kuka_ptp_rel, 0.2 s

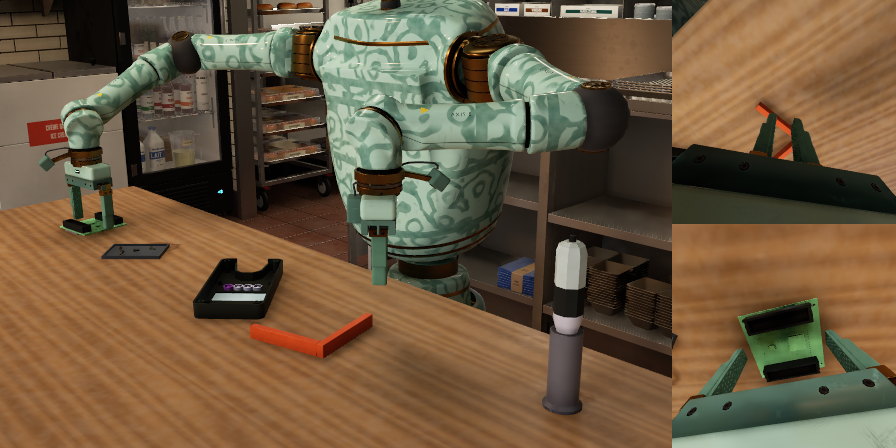R joints 109 65 -124 76 -100 75 -21, 512 -508 785, 0 0 -100, 13 -99 0, 110. L joints 86 69 -79 117 117 -107 36, 449 333 864, 0 0 -100, 71 71 0, 22. Torso joints 239. Base. Camera 1209 1150 1266, -61 -74 -28, -76 64 -2

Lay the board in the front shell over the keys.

R: PTP_REL {A1 -1.45, A2 -0.59, A3 0.30, A4 -0.90, A5 0.63, A6 -1.24, A7 0.14}
R: GRIP(110.0)
